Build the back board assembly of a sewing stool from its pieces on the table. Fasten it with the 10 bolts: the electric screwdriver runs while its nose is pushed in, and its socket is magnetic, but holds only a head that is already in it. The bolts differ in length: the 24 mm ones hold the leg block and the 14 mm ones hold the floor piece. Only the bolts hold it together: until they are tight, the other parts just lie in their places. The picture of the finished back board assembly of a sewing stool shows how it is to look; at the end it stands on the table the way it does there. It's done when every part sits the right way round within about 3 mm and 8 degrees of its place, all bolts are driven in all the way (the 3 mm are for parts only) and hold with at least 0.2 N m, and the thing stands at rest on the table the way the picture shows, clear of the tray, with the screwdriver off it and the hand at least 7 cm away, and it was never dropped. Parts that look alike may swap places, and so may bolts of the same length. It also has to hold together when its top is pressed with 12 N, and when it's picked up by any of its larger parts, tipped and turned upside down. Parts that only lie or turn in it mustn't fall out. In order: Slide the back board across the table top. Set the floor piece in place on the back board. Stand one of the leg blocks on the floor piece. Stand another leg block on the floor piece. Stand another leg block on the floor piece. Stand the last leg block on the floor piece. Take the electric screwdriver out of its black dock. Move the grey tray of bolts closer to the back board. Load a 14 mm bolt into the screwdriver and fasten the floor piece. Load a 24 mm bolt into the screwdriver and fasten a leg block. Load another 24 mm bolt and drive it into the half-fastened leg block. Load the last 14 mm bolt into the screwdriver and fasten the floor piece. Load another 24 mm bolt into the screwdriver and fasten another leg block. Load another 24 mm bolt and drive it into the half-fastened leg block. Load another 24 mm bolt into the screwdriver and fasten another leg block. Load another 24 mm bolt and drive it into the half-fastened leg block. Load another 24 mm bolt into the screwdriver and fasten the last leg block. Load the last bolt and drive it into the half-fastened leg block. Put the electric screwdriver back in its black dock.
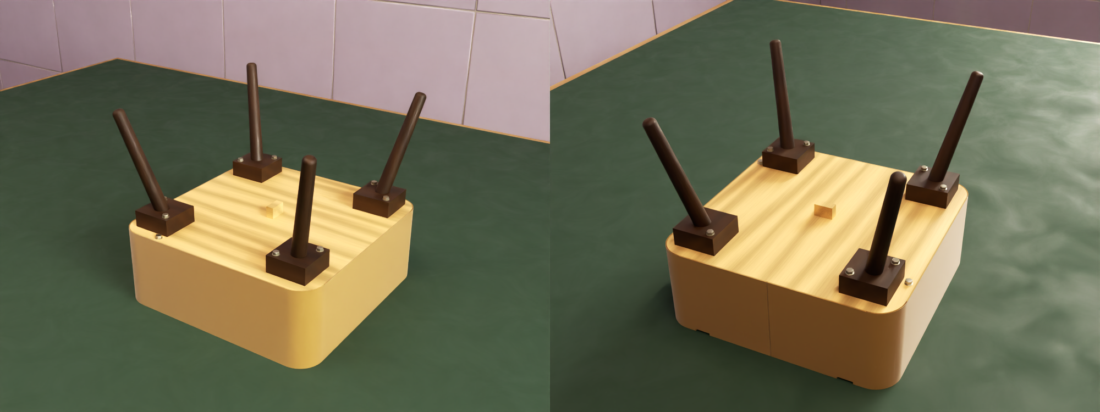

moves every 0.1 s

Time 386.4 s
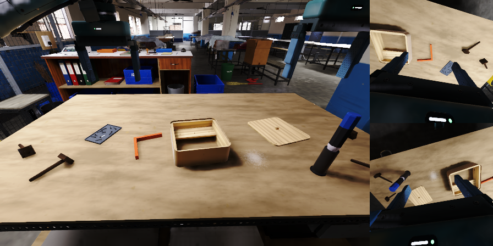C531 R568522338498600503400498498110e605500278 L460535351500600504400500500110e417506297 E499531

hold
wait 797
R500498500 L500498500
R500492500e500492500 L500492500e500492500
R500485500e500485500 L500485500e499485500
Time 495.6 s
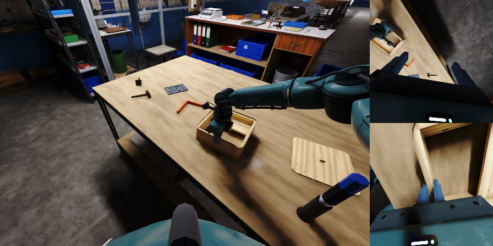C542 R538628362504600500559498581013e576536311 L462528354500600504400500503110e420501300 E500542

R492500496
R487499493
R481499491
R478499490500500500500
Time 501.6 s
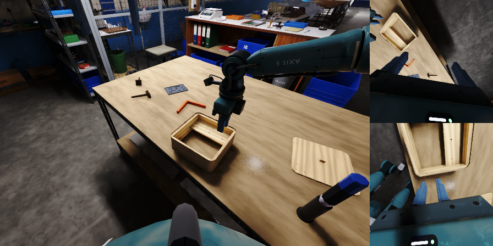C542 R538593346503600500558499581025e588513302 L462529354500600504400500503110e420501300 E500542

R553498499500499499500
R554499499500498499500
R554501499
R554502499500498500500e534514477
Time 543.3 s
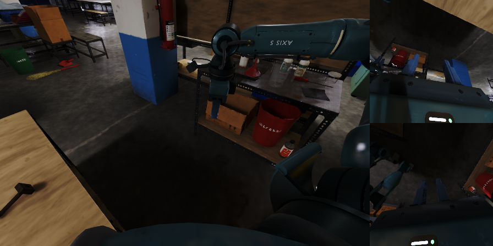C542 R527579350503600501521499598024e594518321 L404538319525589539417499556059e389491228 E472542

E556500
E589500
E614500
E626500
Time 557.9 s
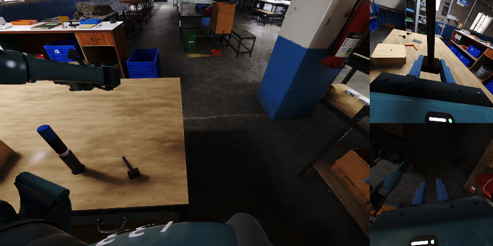C542 R606580291503600498586499551024e630518223 L376560380404514523523500597039e400524315 E519542

L493493499500499506500
hold
hold
hold
hold
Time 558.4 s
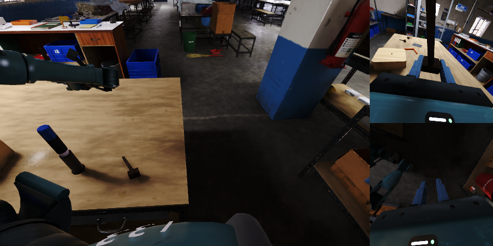C542 R606580291503600498586499551024e630518223 L375559379403511523523501597039e400524315 E519542

B500500505
B500500517
B500500534
B500500549
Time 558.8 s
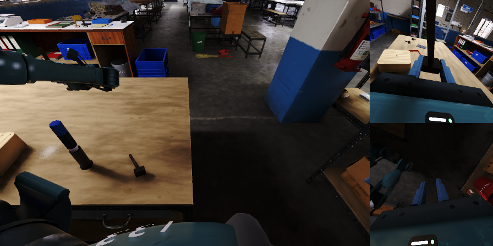C542 R606580291503600498586499551024e630518220 L375559379403511522523501597039e402524317 E519542

B499500560
B499500566
B500500567
B500500564
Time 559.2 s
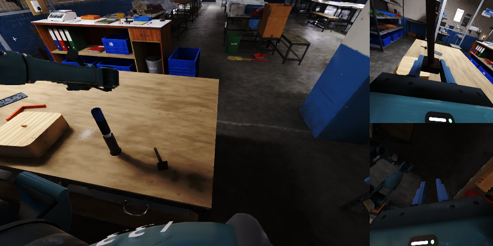C542 R606580291503600498586499551024e630518220 L375559379403511523523501597039e402524317 E519542

B500501556
B499501544
B499500529
B500500513
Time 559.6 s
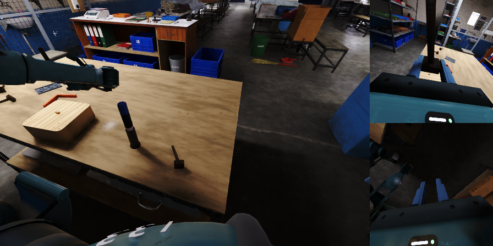C542 R606580291503600498586498551024e630518222 L375559380403511523523501597039e401524315 E519542

hold
hold
hold
hold
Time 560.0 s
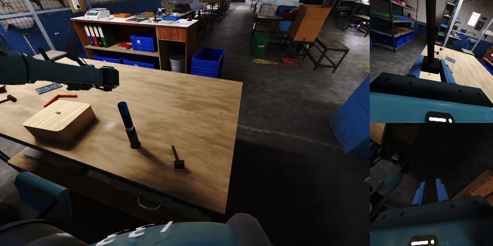C542 R606580291503600498586499551024e630518223 L375559379403511523523501597039e400524315 E519542

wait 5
E501500
E512500
E534500
E555500
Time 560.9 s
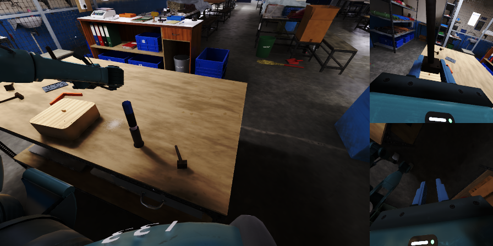C542 R609580286503600498589499546024e629518217 L382559385404511527527501596039e404524319 E522542

E559500
E543500
hold
hold
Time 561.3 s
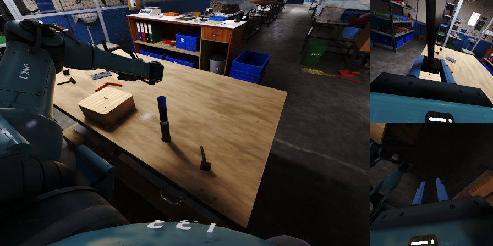C542 R618580263502600497596499527024e624518190 L416559406412511546547501589039e424524337 E534542

hold
hold
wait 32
L499501500
L495504501
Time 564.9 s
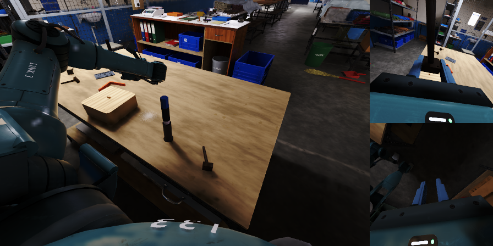C542 R618580261502600497596499526024e623518189 L418559407412511547547501588039e425524338 E534542

L490508502
L481516503
L472522504e485516496
L465528506
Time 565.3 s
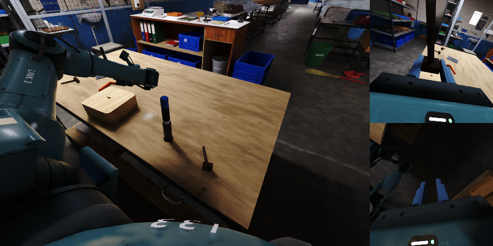C542 R618581261502600497596499526024e623519189 L408567408412511547547501588039e422529337 E534542

L461531507e482521493
L461531507500501500500
L464533505e489520495
L473537504
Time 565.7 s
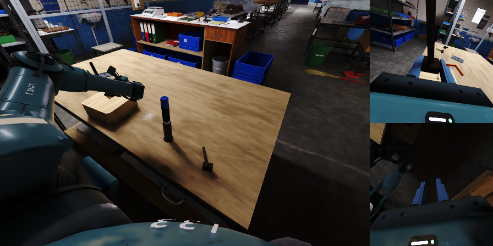C542 R618581261502600497596499526024e623518189 L392582411412511547548501588039e416537335 E534542

L481541503
L491546502
L498549502
L501545501
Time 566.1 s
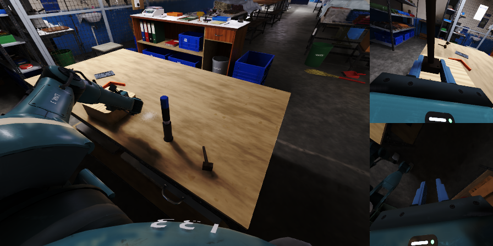C542 R618580261502600497596499526024e623518189 L388602412412510547548501588039e423547338 E534542

L501537500
L500526499
L500515499
L500506500
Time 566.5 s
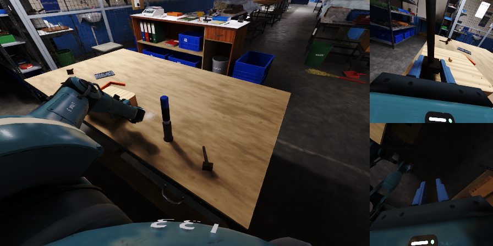C542 R618580261502600497596499526024e623518189 L388612412413511547548500588039e429555339 E534542

hold
L500500500
hold
L500500500
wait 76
L500502500
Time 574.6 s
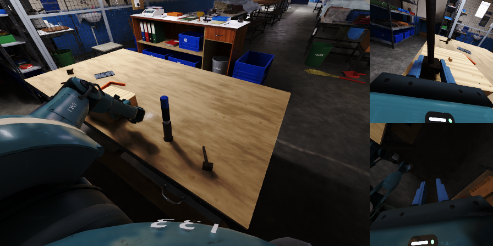C542 R618580261502600497596499526024e623518189 L388612412413511547548501588039e429555339 E534542

L499504499
L500506499
L500506499
L500504500
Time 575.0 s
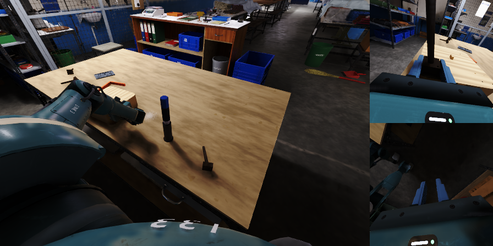C542 R618580261502600497596499526024e623518189 L388614412413511547548501588039e430557339 E534542

L500503500
L501502500
L501502500
hold
L500502500
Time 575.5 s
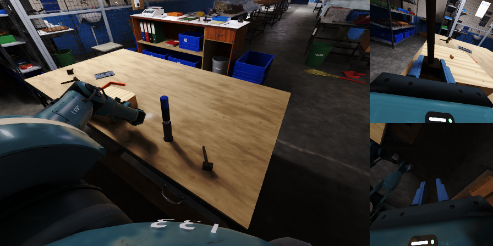C542 R618580261502600497596499526024e623518189 L388615412413511547548501588039e431558339 E534542

hold
L500501499
L500501498
hold
L501501499
hold
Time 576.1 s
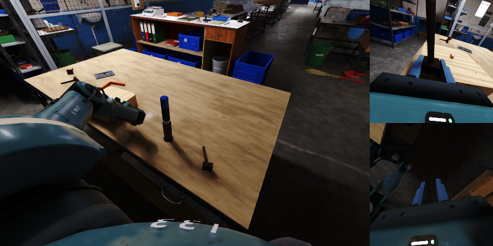C542 R618580261502600497596499526024e623518189 L388615412413511548548501588039e431558339 E534542

L501502499
hold
L500503499
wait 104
L500503499500500499516
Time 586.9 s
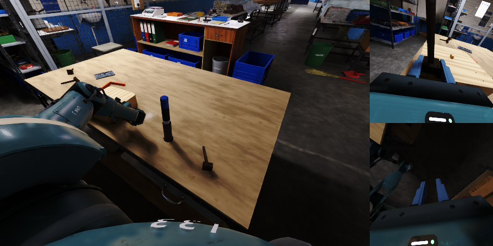C542 R618580261502600497596499526024e623518189 L388615412413511547548501588040e431558339 E534542

L500502499
L500500500500500500500
L500499500
hold
hold
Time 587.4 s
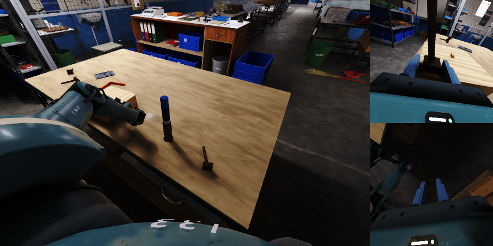C542 R618580261502600497596499526024e623518189 L388615412413511548548501588055e431558339 E534542

L503499499
L507498496
L512497493
L517495491
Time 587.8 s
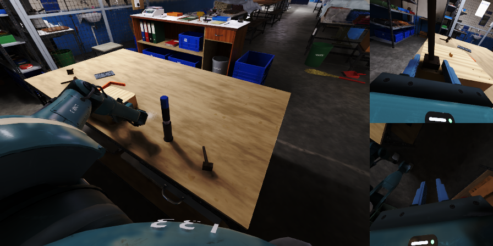C542 R618580261502600497596499526024e623518189 L392614410413511548548501588055e430557339 E534542

L518490490
L515482492e495483502
L511472494500500500504
L506460496
